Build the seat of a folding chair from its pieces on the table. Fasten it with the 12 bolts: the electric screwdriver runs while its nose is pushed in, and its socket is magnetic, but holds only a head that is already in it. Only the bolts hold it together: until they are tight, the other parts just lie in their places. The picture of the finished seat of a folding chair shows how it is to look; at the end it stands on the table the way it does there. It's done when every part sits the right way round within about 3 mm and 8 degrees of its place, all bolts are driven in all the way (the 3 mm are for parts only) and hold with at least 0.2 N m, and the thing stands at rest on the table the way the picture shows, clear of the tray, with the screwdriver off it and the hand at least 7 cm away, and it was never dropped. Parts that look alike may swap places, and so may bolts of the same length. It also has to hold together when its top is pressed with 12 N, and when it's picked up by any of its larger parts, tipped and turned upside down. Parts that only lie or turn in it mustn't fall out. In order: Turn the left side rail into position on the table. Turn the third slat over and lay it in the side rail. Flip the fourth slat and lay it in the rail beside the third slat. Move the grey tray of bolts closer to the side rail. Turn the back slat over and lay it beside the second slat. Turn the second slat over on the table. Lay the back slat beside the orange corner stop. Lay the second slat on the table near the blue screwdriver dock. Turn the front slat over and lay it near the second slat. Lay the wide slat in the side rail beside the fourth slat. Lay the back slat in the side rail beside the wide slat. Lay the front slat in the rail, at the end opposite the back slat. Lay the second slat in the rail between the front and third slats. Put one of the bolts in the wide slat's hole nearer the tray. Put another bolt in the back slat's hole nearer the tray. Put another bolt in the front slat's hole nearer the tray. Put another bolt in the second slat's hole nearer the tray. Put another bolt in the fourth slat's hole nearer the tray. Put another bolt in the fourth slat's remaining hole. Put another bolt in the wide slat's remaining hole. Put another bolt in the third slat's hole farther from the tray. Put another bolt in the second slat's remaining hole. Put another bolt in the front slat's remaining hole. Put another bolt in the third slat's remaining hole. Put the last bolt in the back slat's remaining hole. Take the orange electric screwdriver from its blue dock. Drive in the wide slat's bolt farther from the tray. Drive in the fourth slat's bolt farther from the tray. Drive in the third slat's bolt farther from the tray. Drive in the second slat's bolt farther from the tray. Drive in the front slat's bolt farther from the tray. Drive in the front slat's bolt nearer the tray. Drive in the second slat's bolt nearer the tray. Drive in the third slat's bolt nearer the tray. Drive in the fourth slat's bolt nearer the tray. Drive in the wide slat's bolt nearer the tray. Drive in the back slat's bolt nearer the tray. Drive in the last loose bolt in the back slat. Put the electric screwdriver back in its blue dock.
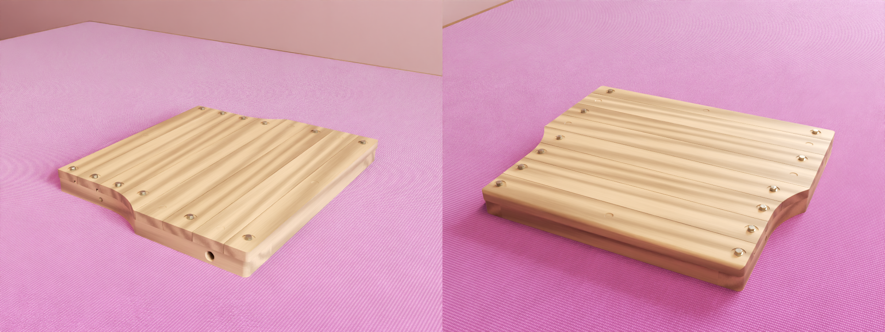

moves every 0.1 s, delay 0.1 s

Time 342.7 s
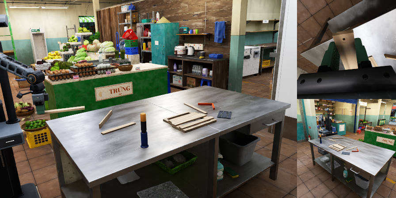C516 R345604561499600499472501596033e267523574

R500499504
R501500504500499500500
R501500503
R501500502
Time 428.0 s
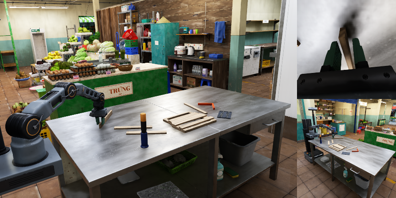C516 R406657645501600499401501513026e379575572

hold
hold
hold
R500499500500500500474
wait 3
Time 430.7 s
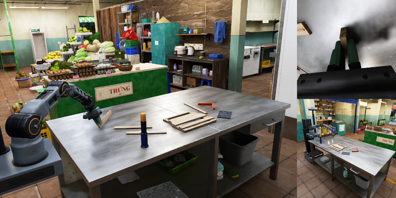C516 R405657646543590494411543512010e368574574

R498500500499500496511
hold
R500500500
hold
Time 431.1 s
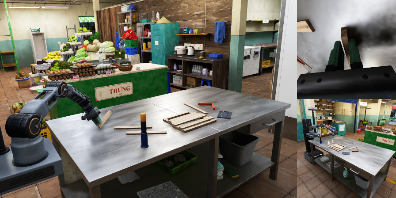C516 R404657646550586493414550511018e366575575

hold
hold
R498501500
R495502501
R493502501
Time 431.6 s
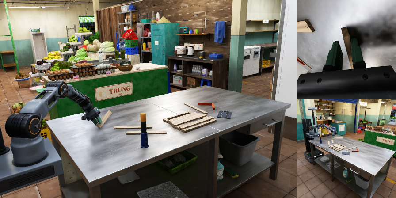C516 R404657646550586493414550511021e366575575

R493502501
R493502501
R493502501
R493502501
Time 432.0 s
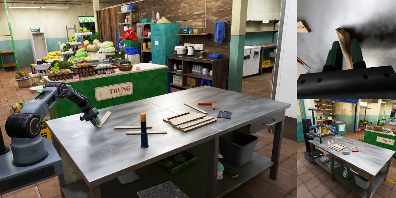C516 R401658646550586493414550511021e364575576

R493502501
R495501501
hold
hold
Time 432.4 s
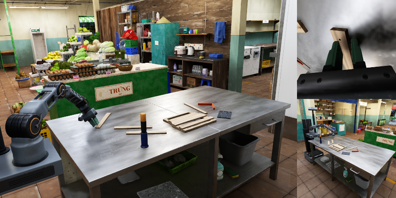C516 R398659647550586493414550511021e363576576

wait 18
R500498499500500500536
R500489499500500503500
R501480498501500507500
R504481494503500517500
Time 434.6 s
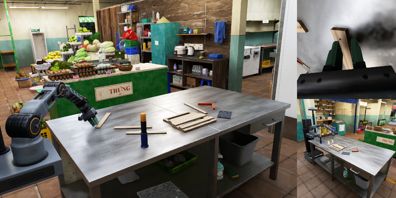C516 R398657646548587493413549511021e363574575

R506487491504500526500
R507491490504501528500
R505494492504501525500
R503501496503500517500
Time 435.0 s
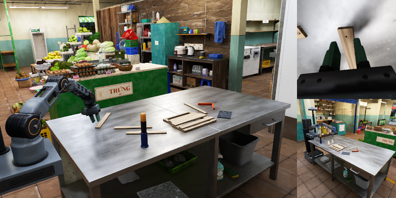C516 R400651643518598497403519512034e371566570

R502507498502500510500
R501507499
hold
hold
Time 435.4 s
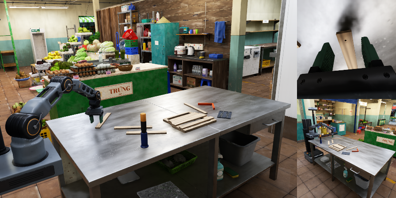C516 R401653642501600499401501513057e376567569

hold
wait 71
R500500500500500500490
R501505503500499500500
R503513508
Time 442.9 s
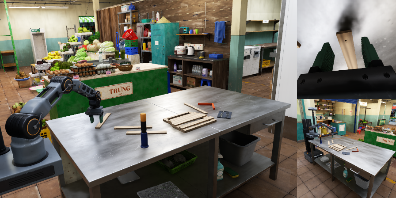C516 R401653642501600499401501513057e376567569

R503518510500499500500
R503517510500499500500
R502513507
R501510503
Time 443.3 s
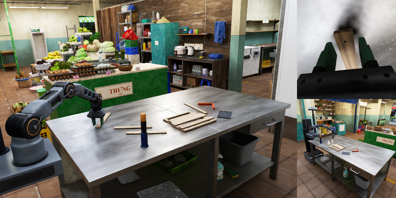C516 R402660646501600499401501511047e376575572

R500505500
hold
R501500500
hold
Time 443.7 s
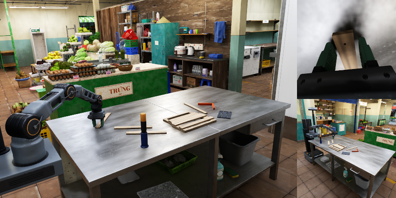C516 R402662646501600499401501511047e377578573

R500500500
hold
hold
R500500500500500500460
R500500500500500500460
R500500500500500500460
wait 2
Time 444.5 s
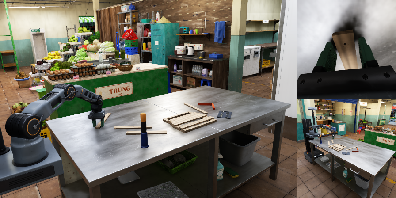C516 R402662646501600499401501511042e377578573

R500500500500500500462
hold
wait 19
R500499500
R500492499
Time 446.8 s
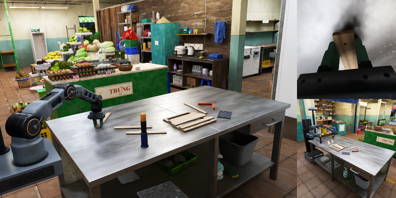C516 R402662646501600499401501511034e377578573

R499481497
R493470491
R486464483
R481461476
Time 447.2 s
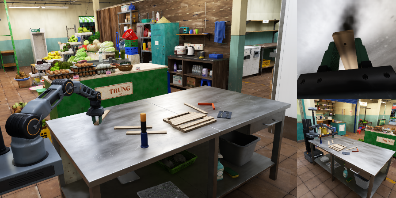C516 R400653644501600499401501511034e376571571

R479462472
R477465471
R476466471
R476466471
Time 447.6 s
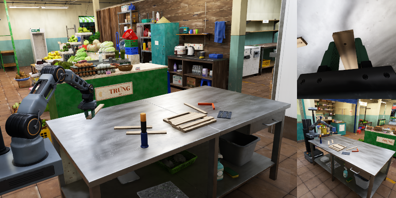C516 R391637632501600499401501511034e370550561

R476466472
R476466472
R476466471
R476467471
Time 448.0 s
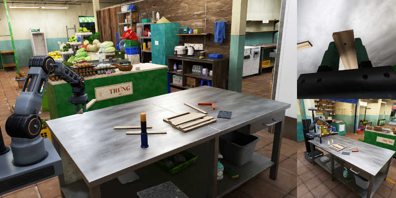C516 R381622619501600499401501511034e364536548

R475467471
R478469474
R481472476
R486479482
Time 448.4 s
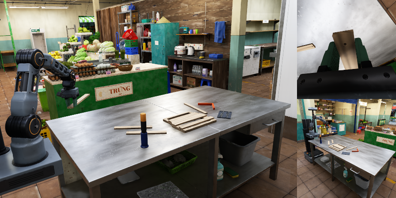C516 R371609607501600499401501511034e358526532

R490485488
R494492495
hold
R500500500
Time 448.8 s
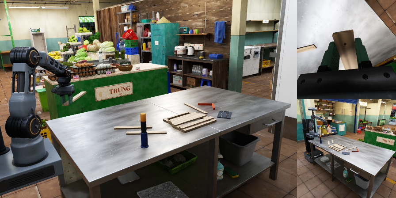C516 R368603602501600499401501511034e356523525

hold
hold
B499500500
B491500500
B478500500
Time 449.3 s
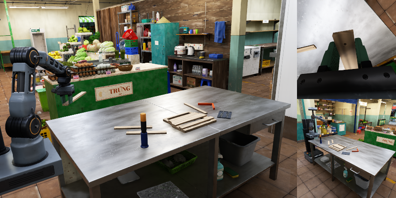C516 R368604602501600499401501511034e356523525

B470500500
B474500500
B487500499
R503500501 B497500496
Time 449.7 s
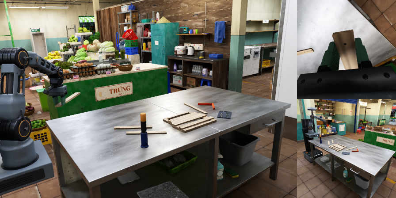C516 R358603596501600499401501511034e347523519

R505500500 B499500491
R507499497501502500500 B497500483
R509499496501503500500 B496500476
R512500496500503500500 B495500469
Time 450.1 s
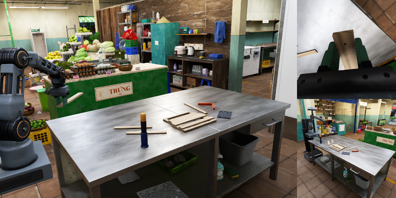C516 R363603594501600500401501516034e347523517

R512500496500503500500 B494500463
R511500495500503500500 B493500457
R510500495500503500500 B492500451
R509500495500503500500 B492501446
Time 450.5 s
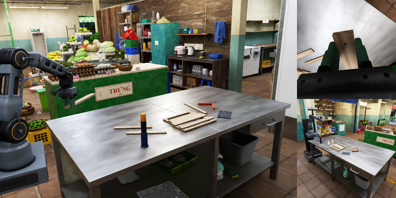C516 R378603586500600499405501532034e349523513

R509499495 B491501441
R509499495501502500500 B489501436
R507500495500503500500 B488501432
R505500494500502499500 B488501428
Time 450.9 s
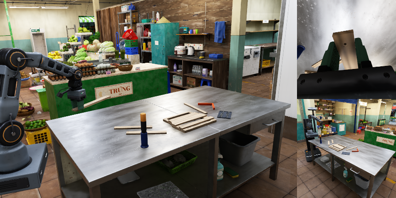C516 R395603571500600499415500552034e350523507

R506500495500502499500 B488501425
R505499495 B487501422
R504500495500501500500 B487501419
R503500495501501500500 B487501417
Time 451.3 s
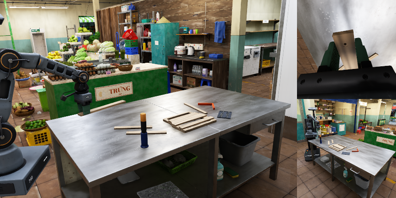C516 R410603549500600499431501572034e350523499

R502500496501501500500 B486501416
R501499497500501500500 B486501415
R500499498 B486501415
B486501414
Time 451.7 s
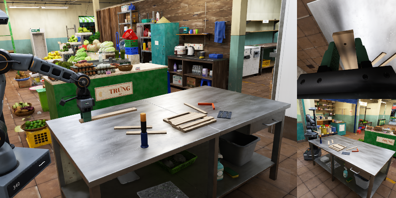C516 R418603522500600499452501588034e347523490

B486501416
R500500501 B487501418
R500500502 B487501421
R500500504 B487501423
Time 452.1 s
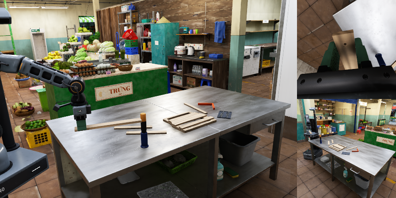C516 R419604497499600499476501597034e342523483

R500499505500499500500 B488501425
R500499505 B489501429
R501500505500498499500 B489501434
R500500507500498499500 B489501438
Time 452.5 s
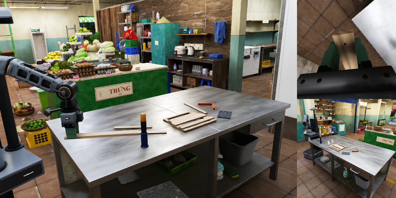C516 R414603477499600499497501600034e336523479

R501500508500498500500 B490501443
R502500508500498500500 B492501448
R503500509500498500500 B493501454
R503499510500497500500 B493501461
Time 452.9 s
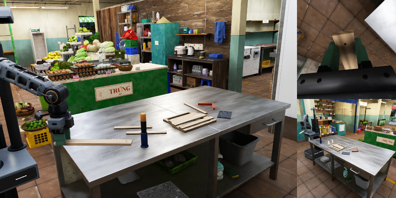C516 R409604464499600499510501599034e331523477

R503499511500497500500 B494501467
R503500511500497499500 B496501473
R503500510500497499500 B497501480
R503500511500497500500 B498501486
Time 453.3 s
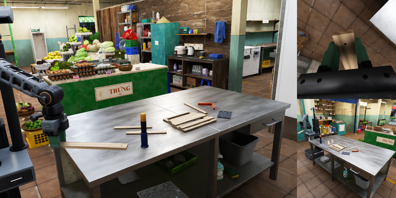C516 R406604460499600499515501599034e329523476

R504499512500497500500 B499501493
R504500511500498500500 B503501498
R503500509500498500500 B513501500
R502500505 B526501499
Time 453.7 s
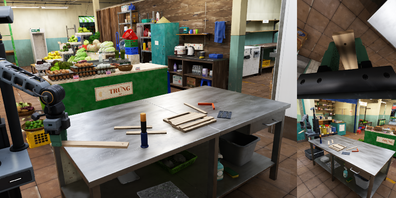C516 R407603463499600499513501599034e329523477

B539500496
R500500497 B549500493
R499500496 B557500495
R500500498 B561500496
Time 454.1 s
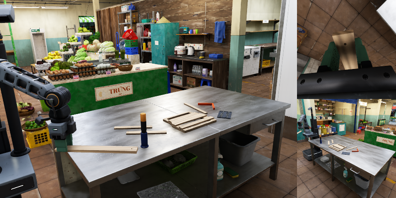C516 R417603449499600499512501599034e338523464

B563500496
R500500500 B562499496
B558499496
B551499498
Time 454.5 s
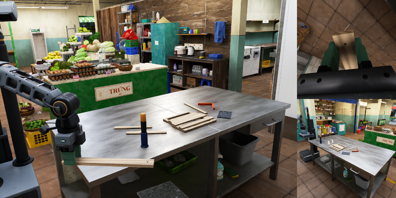C516 R432603426499600499512501599034e352523442

R500499502 B541499499
R500499503500499499500 B530499499
B517499500
R499499503 B507499503
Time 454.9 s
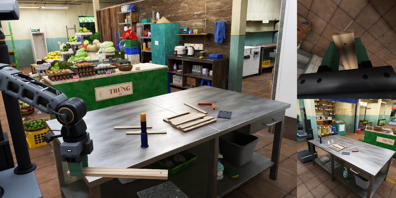C516 R441604412499600499512501599034e362523426

R500499505 B505499508
R501500507500498500500 B509500515
R503501508500497500500 B515500522
R503500510500497500500 B521500528
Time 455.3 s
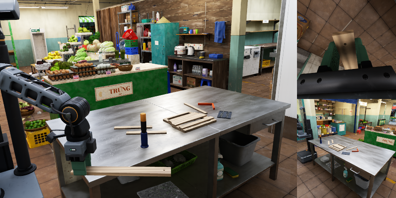C516 R443604414499600499507501600034e364523424

R503499510500497500500 B526500534
R502500510500497500500 B531501540
R501500511500498500500 B537501546
R501500511500498500500 B542501552
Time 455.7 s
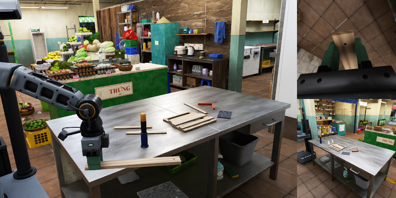C516 R453603422499600499492501600034e373523420

R501500509501497500500 B546502557
R500499510501497499500 B549503563
R499499509500497499500 B553503567
R499500507 B557503570
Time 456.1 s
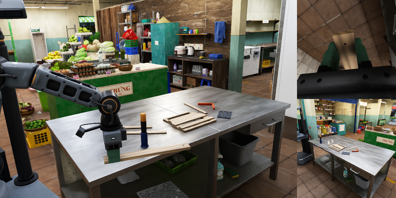C516 R467603431500600499471501596034e388523412

R499500506500498500500 B560504574
R498500507 B563504578
R498500507500498500500 B565505580
R499500504 B566505582
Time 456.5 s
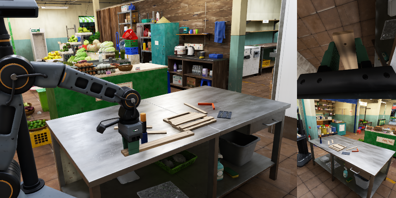C516 R481603444500600499448501586034e409523406

R498500504 B567506584
B568506583
R499500502500499500500 B569506583
R501500500 B568505581
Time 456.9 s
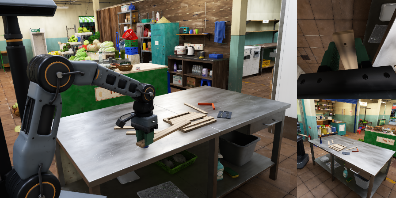C516 R493603460500600499427501569034e434523405

B568505582
B567506582
B565506580
R501499500500501500500 B563505576
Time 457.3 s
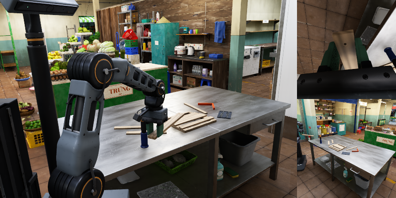C516 R502603478500600499412501548034e459523409

R504500498501502500500 B561505572
R505500497 B558505570
R504500498500501499500 B555504566
R505499498500502499500 B551504560
